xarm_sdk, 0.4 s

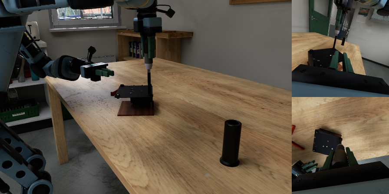R 478 -350 231, 2 0 -100, 0 -100 0, 35. L 393 -179 141, 30 -96 -1, -96 -30 0, 14. Base. Camera 50 -1098 356, 46 83 -31, 87 -49 -2
right.set_servo_cartesian([478.2, -349.6, 231.1, -180.0, -0.9, 0.1])
right.set_gripper_position(267)
left.set_servo_cartesian([392.6, -178.6, 140.6, 168.7, -89.4, -61.5])
left.set_gripper_position(105)
base.move(0.0, 0.0, 0.0)

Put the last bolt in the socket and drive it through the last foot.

right.set_servo_cartesian([480.7, -350.5, 230.1, -179.8, -0.6, 0.1])
right.set_gripper_position(0)
left.set_servo_cartesian([392.7, -178.7, 140.6, 165.1, -89.5, -57.9])
base.move(-0.2, 0.0, 0.0)
